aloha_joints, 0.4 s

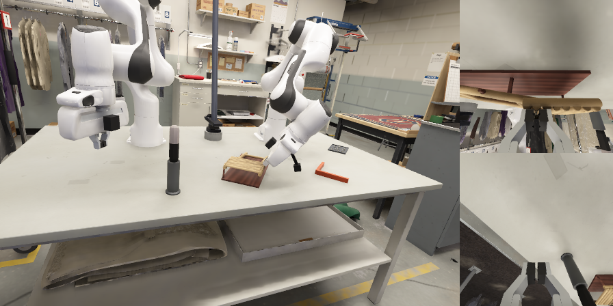R joints -30 12 14 129 -4 39 -66, 577 -506 171, 0 1 -100, -80 60 1, 3. L joints 1 35 26 116 29 44 -127, 533 47 73, -36 -46 -82, 80 -61 -1, 6. Camera 1292 -425 406, -87 36 -33, 35 93 10
[0.014, 0.615, 0.453, 2.031, 0.500, 0.768, -2.208, 0.08, -0.521, 0.217, 0.244, 2.253, -0.076, 0.684, -1.153, 0.03]

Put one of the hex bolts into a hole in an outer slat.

[0.014, 0.622, 0.452, 2.027, 0.499, 0.767, -2.210, 0.25, -0.519, 0.216, 0.243, 2.253, -0.083, 0.684, -1.149, 0.08]
